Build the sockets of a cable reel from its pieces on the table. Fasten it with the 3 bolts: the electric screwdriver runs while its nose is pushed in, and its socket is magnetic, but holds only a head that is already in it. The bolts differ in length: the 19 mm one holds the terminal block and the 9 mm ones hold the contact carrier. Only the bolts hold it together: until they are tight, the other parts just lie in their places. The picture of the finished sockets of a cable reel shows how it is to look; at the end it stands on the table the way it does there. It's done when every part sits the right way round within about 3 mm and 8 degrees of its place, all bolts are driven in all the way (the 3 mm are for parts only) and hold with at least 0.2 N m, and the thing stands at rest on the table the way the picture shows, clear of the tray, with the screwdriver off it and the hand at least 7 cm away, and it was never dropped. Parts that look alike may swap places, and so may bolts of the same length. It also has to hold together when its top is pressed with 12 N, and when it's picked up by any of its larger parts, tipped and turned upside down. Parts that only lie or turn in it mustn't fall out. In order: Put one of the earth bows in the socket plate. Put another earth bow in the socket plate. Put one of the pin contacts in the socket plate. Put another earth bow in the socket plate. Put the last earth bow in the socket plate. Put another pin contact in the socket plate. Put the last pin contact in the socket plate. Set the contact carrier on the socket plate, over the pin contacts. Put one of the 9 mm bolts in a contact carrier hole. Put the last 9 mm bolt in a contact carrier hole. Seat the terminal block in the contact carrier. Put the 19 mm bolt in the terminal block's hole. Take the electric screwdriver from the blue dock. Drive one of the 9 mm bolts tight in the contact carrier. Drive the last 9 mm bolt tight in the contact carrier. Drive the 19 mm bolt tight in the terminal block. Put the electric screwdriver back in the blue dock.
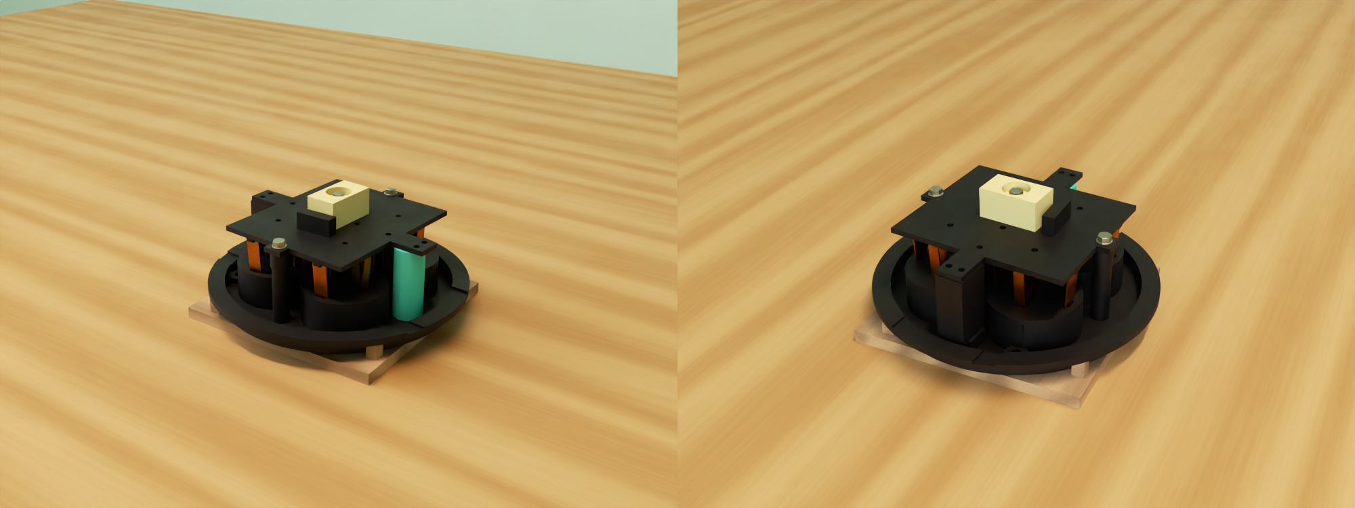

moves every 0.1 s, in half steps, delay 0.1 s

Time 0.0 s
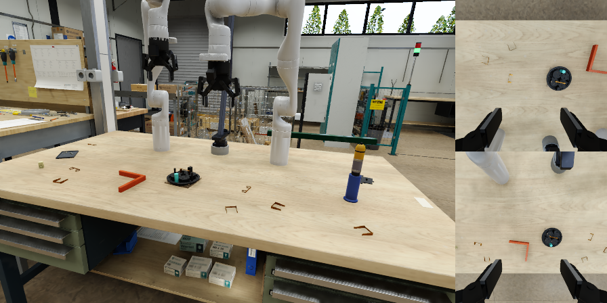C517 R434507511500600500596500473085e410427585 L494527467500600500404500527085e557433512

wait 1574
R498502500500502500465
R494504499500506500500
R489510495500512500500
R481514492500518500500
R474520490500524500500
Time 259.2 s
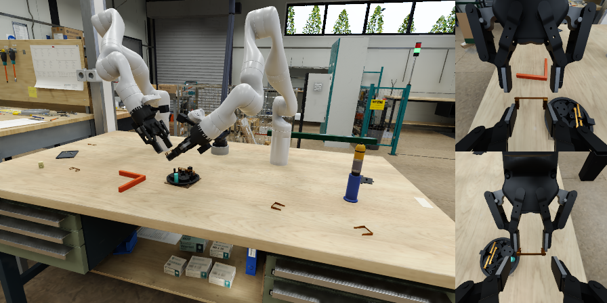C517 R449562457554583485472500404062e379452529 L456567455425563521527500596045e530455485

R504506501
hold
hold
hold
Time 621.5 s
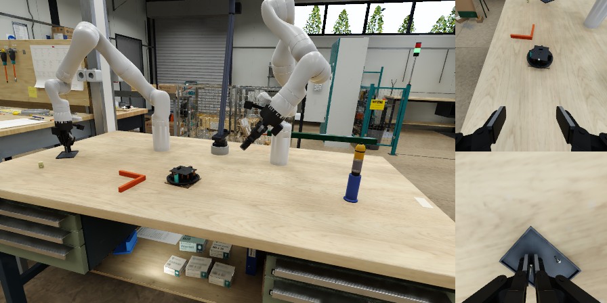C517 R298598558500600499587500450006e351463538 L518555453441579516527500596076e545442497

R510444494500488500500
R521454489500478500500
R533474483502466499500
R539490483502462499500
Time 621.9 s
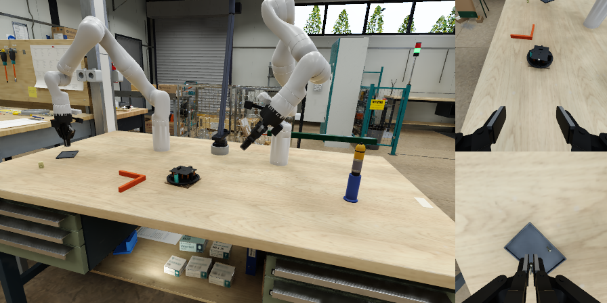C517 R300588557500600499591500458006e357457540 L518555453441579516527500596076e545442497

R539494483500462500500
R539496483500460500500
R536496480500460500500
R536496480500462500500
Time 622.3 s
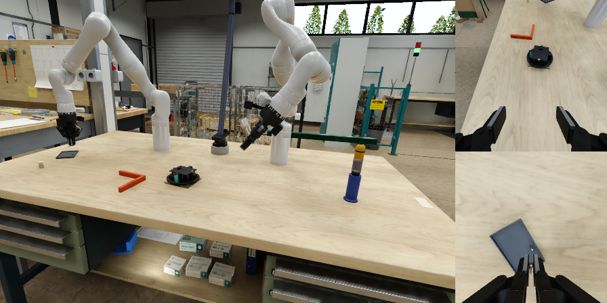C517 R308587553500600500599500486006e363451542 L518555453441579516527500596076e545442497

R535496482500462500500
R537498482500462500500
R538498480500462500500
R540498481500460500500
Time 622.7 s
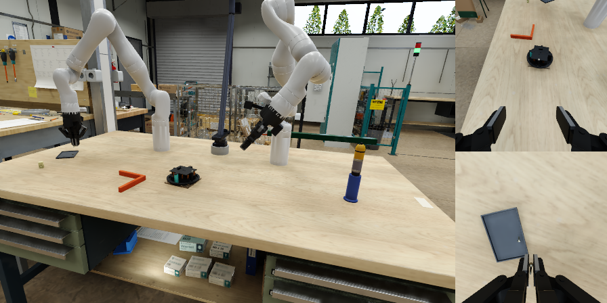C517 R316586549500600500599500514006e368447544 L518555453441579516527500596076e545442497

R535496482500460500500
R537498484500462500500
R537498482500462500500
R539496483500462500500
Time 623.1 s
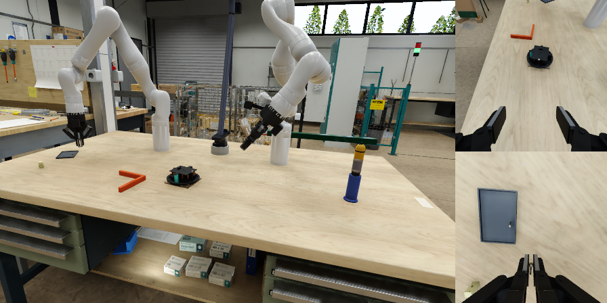C517 R324586545500600500591500541006e373444546 L518555453441579516527500596076e545442497

R538496480500462500500
R538496480500462500500
R540498479500460500500
R539496483500460500500
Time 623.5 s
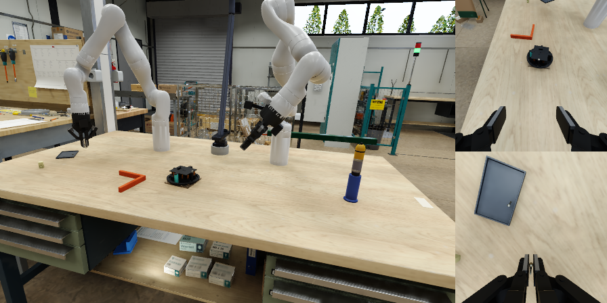C517 R332585541500600500576500565006e377441548 L518555453441579516527500596076e545442497

R539496484500462500500
R537496482500462500500
R538496480500460500500
R539498483500462500500
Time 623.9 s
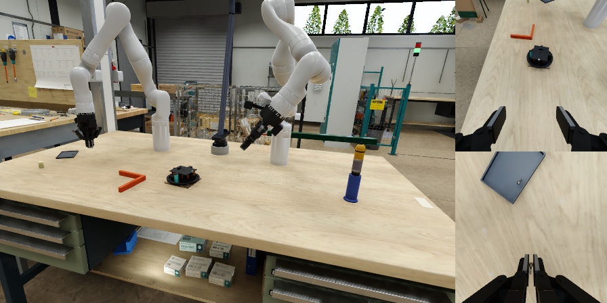C517 R340584538500600500554500584006e382439551 L518555453441579516527500596076e545442497

R539496484500462500500
R538496480500462500500
R534496479500462500500
R535496482500462498500
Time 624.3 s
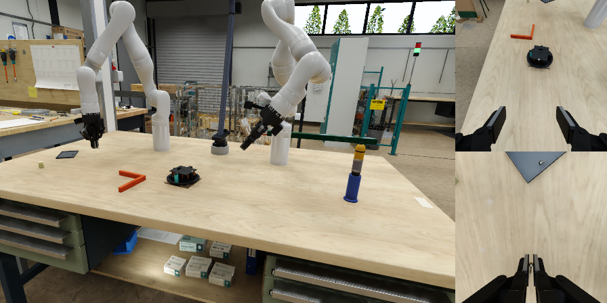C517 R348584534500600500528500596006e385437552 L518555453441579516527500596076e545442497

R535496484500460500500
R537496482500460500500
R539498483500462500500
R538498480500462500500
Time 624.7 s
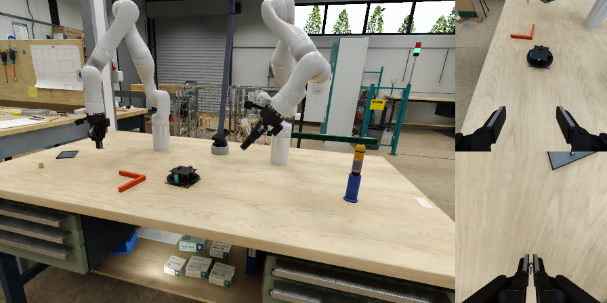C517 R355583530500600500500500600006e388436554 L518555453441579516527500596076e545442497

R537498482500462500500
R536494480500460500500
R538494480500462498500
R537496482500462498500
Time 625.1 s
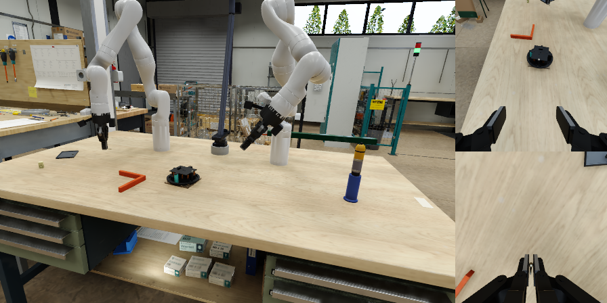C517 R363582526500600500472500596006e391435555 L518555453441579516527500596076e545442497

R537498482498462500500
R537496482498460500500
R537496482500460500500
R539498483500462500500
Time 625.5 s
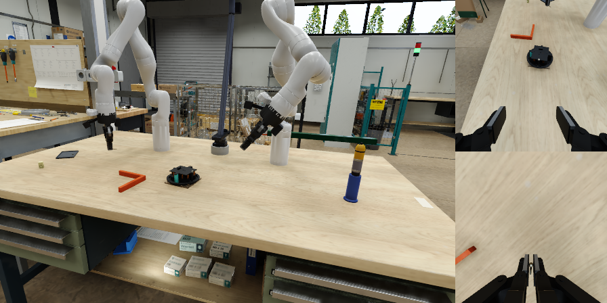C517 R371581522500600500446500584006e394434556 L518555453441579516527500596076e545442497

R539500483500462500500
R537498482500462500500
R538498480500460500500
R537496482500462500500
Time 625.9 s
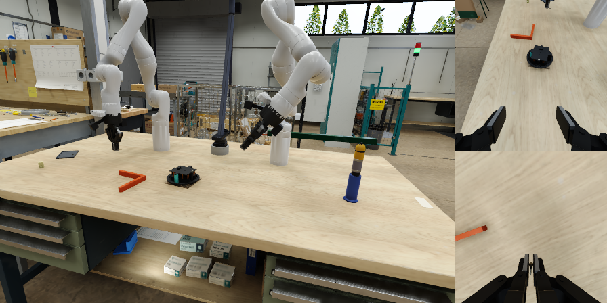C517 R379581519500600500425500566006e396434555 L518555453441579516527500596076e545442497

R537496482500462500500
R537496482498462500500
R538498480498460500500
R539498483496460499500
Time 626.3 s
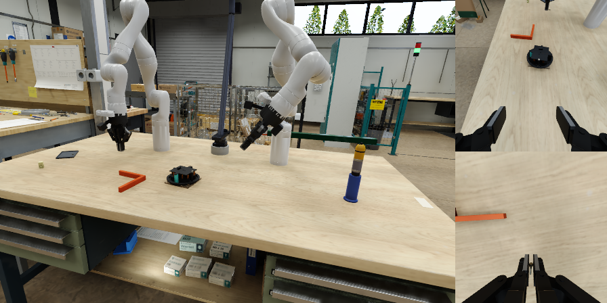C517 R387580515500600500409500542006e398433555 L518555453441579516527500596076e545442497

R537498482496462501500
R537496482496462501500
R538496480494462501500
R535496482494462501500
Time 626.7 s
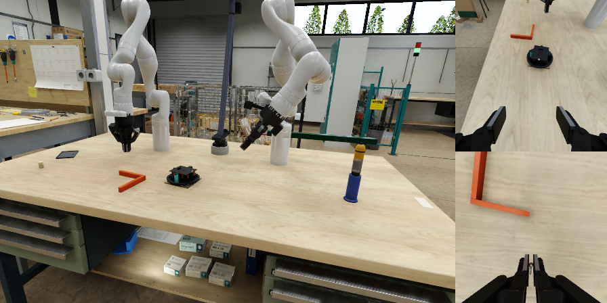C517 R395580511499600497401500514006e399433555 L518555453441579516527500596076e545442497

R535496484492462500500
R536496480490462498500
R538498480490462498500
R537498482490464498500
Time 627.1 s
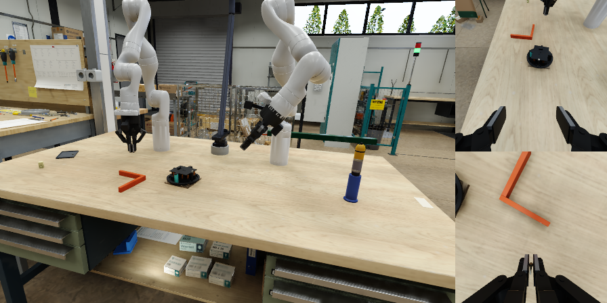C517 R402579507501600492401500486006e400433556 L518555453441579516527500596076e545442497

R537498484491464496500
R535496482489462495500
R537496482489462493500
R537498482487464493500
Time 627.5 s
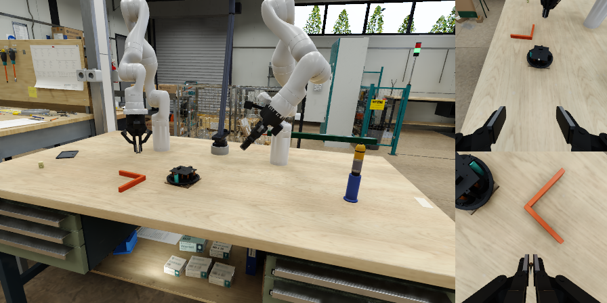C517 R410578503506599485408499460006e397433556 L518555453441579516527500596076e545442497

R535498482488464491500
R535498484488464489500
R535496482488466489500
R535498484489466487500
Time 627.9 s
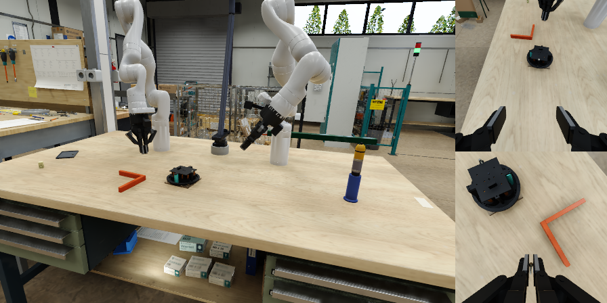C517 R417578499516597480422499437006e390434556 L518555453441579516527500596076e545442497

R535496482487466485500
R535496484487464485500
R535496484490464483500
R532498485492466482500
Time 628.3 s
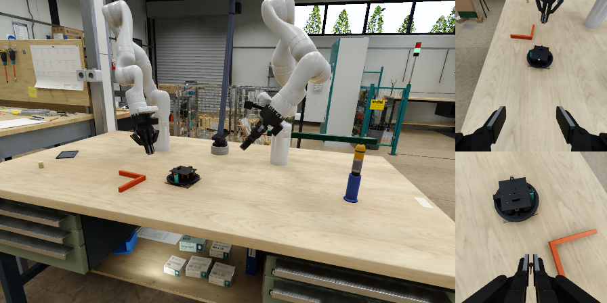C517 R425577496530593477440499420006e377439554 L518555453441579516527500596076e545442497

R532500485492468482500
R534498485492466482500
R534498485492466482500
R535496484494466480500
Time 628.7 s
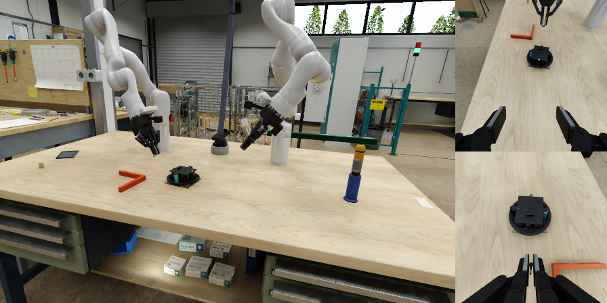C517 R432576493546587481462500407006e359450549 L518555453441579516527500596076e545442497

R537498484497466479500e423588459
R536498486496466481500
R536498486498466481500
R536498486500466482500
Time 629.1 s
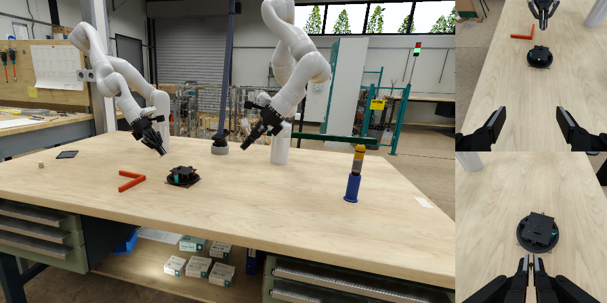C517 R439576490561579491486500401006e345466542 L518555453441579516527500596076e545442497

R532498487500470482500
R520500492501482488500
hold
R502500500500498500500
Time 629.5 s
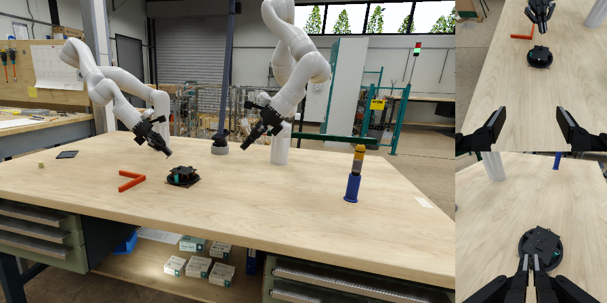C517 R445575487570571504506500400006e339482533 L518555453441579516527500596076e545442497

hold
hold
hold
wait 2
R502500499500496498500
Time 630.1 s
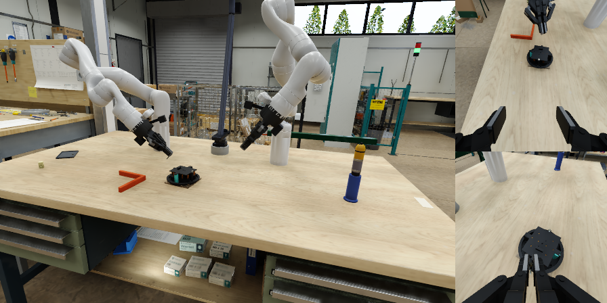C517 R445575487570571505507500400006e339482532 L518555453441579516527500596076e545442497

R512504495502486492500
R520512492503480488500
R518528492502482490500
R513534497501490494500
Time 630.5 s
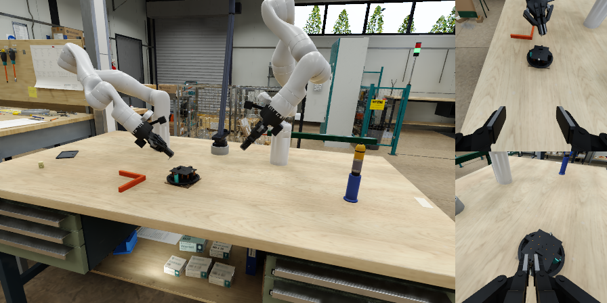C517 R447576486573568511515500401006e338489528 L518555453441579516527500596076e545442497

R504530499500496498500
R500518500
R498508500
hold
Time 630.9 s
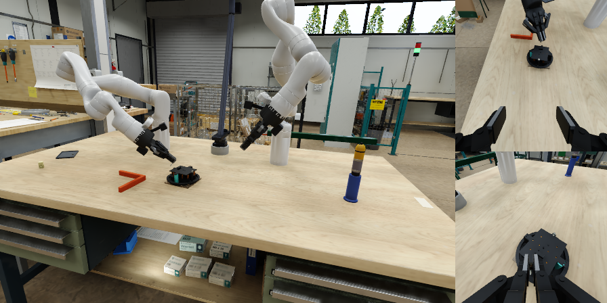C517 R449582486574566515520500402006e338496523 L518555453441579516527500596076e545442497

hold
hold
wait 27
R502500500500500498500
R504502501499498496500
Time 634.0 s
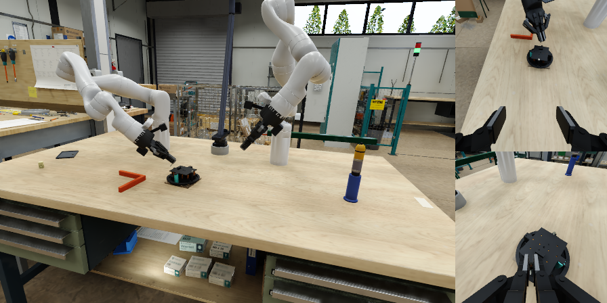C517 R448582486574566515520500402006e338496523 L518555453441579516527500596076e545442497

R508504500500498492500
R510508500500498490500
R510512500500498490500
R506514501
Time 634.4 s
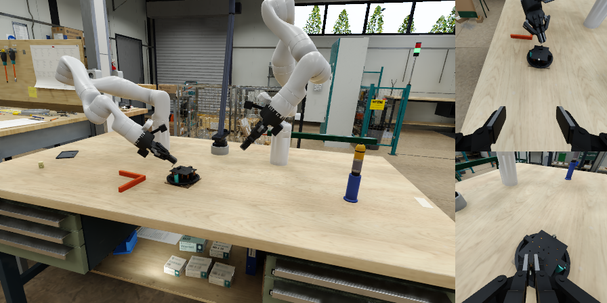C517 R450583486577562516521499402006e337501523 L518555453441579516527500596076e545442497

R502512499
R502512499
R504510499
hold
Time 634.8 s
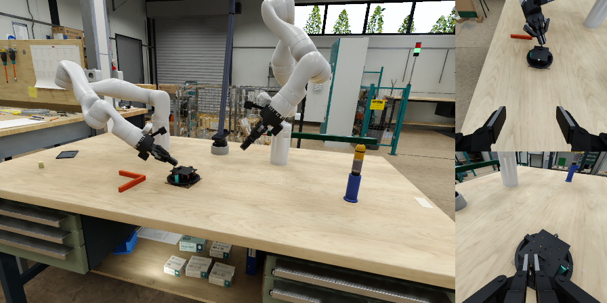C517 R450585486578560516522499402006e336505522 L518555453441579516527500596076e545442497

R504506499499500498500
R502504499501500494500
R502504499503500488500
R500504498503500480500
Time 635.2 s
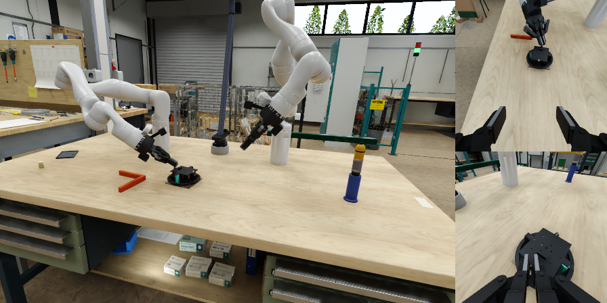C517 R450586486579559516522498402006e335507522 L518555453441579516527500596076e545442497

R498504500504500472500
R496504499507500469500
R497502497507500469500
R497502497504500476500
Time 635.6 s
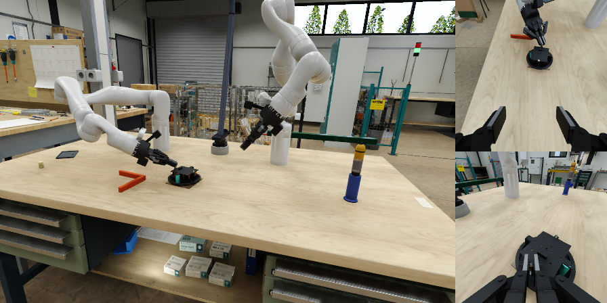C517 R450586486588544518522498402006e329523525 L518555453441579516527500596076e545442497

R499502498502502484500
R500500498502502492500
hold
R500500500
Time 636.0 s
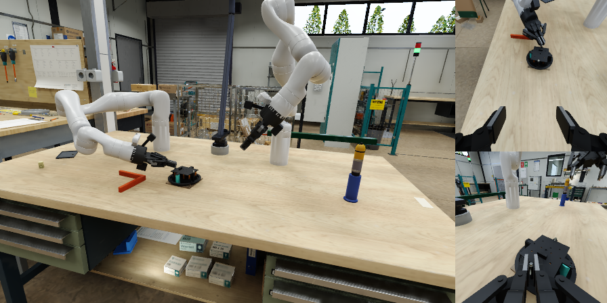C517 R449587486593532519521498402006e327535527 L518555453441579516527500596076e545442497

hold
hold
hold
hold
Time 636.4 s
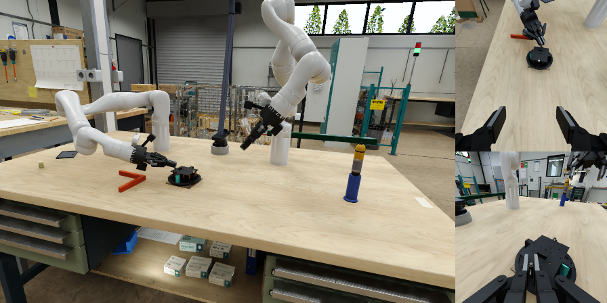C517 R449587485593532519521498402006e327535527 L518555453441579516527500596076e545442497

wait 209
R497496503
R493488504
R489474504
R486460505500500502500
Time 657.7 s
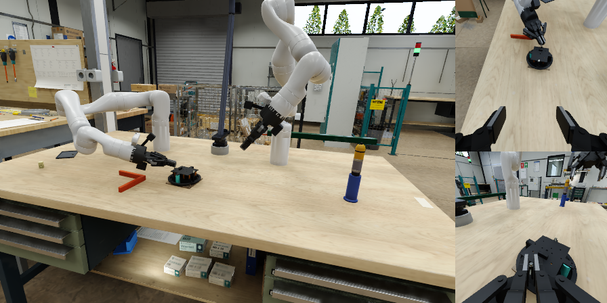C517 R449586486593532519520498402006e327534528 L518555453441579516527500596076e545442497

R470456513498504510500
R450462519498508518500
R431482523496514524500
R424502527497516530500e471406578
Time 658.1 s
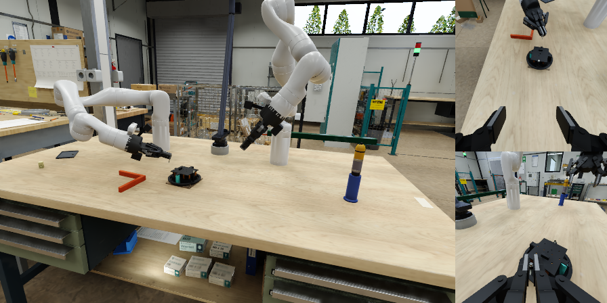C517 R442578488591539516518498402006e323522534 L518555453441579516527500596076e545442497

R418512526497518532500
R420514526498518534500
R420514526498518534500
R419512528500518535500
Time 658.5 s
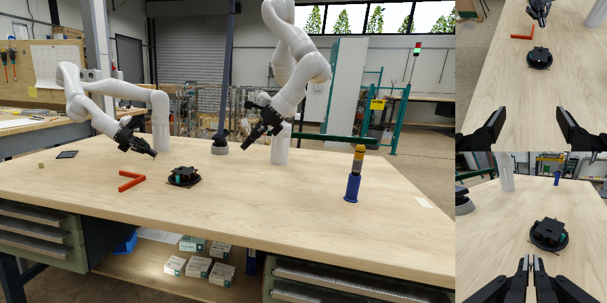C517 R426579494581558504506499400006e319502550 L518555453441579516527500596076e545442497

R420510526502518535500
R420508526502518535500
R419510528504518534500
R417512530504518534500
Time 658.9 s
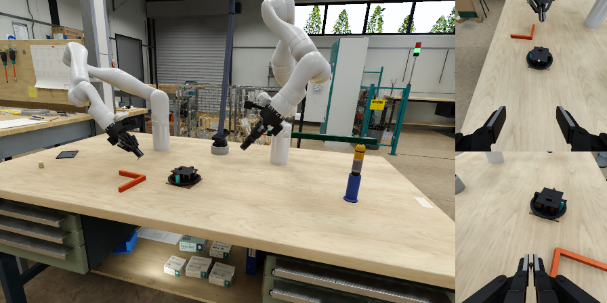C517 R409582500564577494493499400006e324480562 L518555453441579516527500596076e545442497

R419510528506516534500
R420508526506516534500
R418508526508518535500
R415510527508518535500
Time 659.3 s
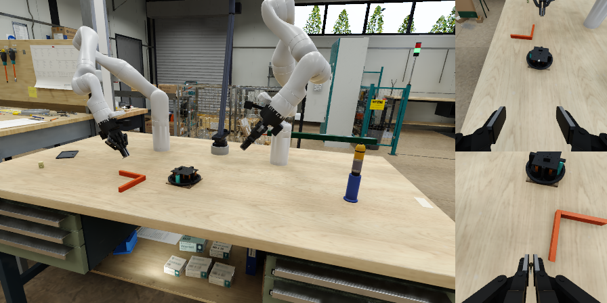C517 R392584505543590491480499402006e335462569 L518555453441579516527500596076e545442497

R416512525508518535500
R418514526511518533500
R420512524513516532500
R424510525513516530500
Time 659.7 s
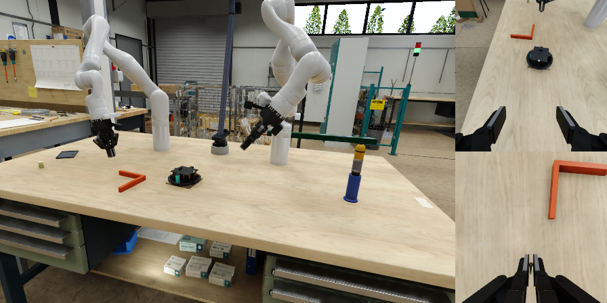C517 R375587511519598493467500405006e348450569 L518555453441579516527500596076e545442497

R435514522510514527500
R449522517509510523500
R471536510507506514500
R490544506
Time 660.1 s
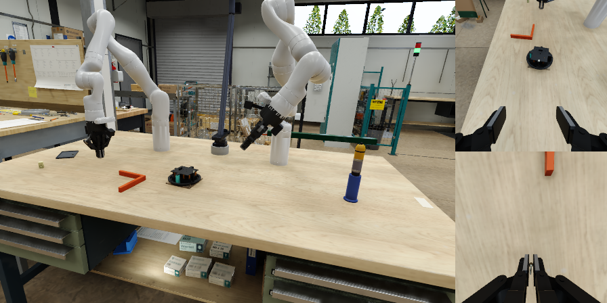C517 R361590516501600500458500409006e356446563 L518555453441579516527500596076e545442497

R503542503
R504530499
R502520499
R502514500
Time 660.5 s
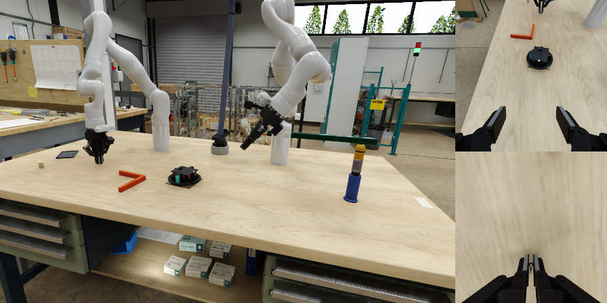C517 R359597516498600501457500410006e356450555 L518555453441579516527500596076e545442497

hold
hold
hold
hold
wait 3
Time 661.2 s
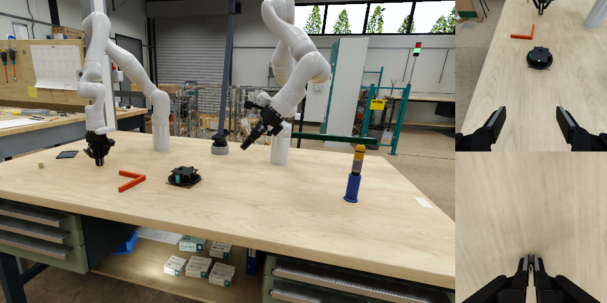C517 R360599517498600501457500410006e355451554 L518555453441579516527500596076e545442497

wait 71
R500502500
R500504500500500500514
R500504500500500500511
hold
hold
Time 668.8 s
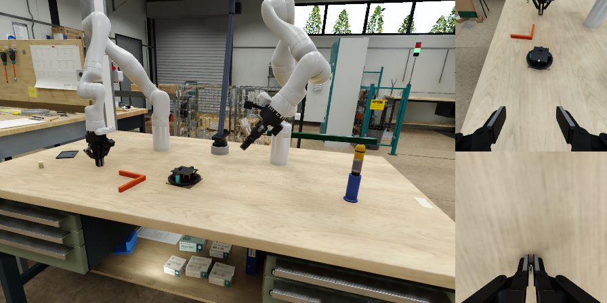C517 R360600516498600501457500410014e355451553 L518555453441579516527500596076e545442497

hold
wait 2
R500494500
R500484500
R500470500
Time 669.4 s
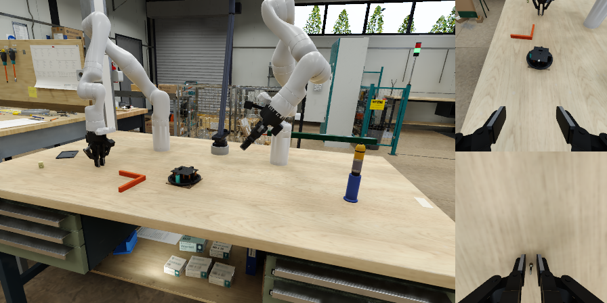C517 R360600517498600501457500410017e355451553 L518555453441579516527500596076e545442497

R498460501500500500513
R485452511500508500500
R466448521500516500500
R445460534500526500500
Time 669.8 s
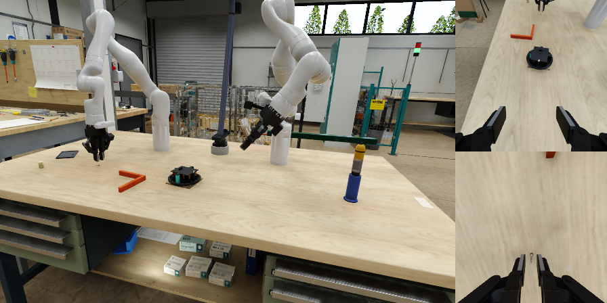C517 R359592517498600501455500411027e358446560 L518555453441579516527500596076e545442497

R428476545500534498500
R420486551500540498500
R419486549499540498500
R421486547498540500500
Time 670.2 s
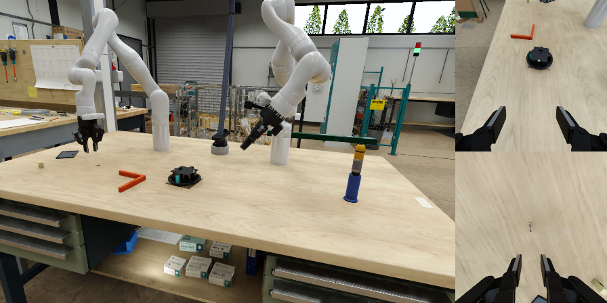C517 R345585526499600501436500423030e357443572 L518555453441579516527500596076e545442497

R420486551500540500500
R423486550500540500500
R423488550500540500500
R426488550500538498500
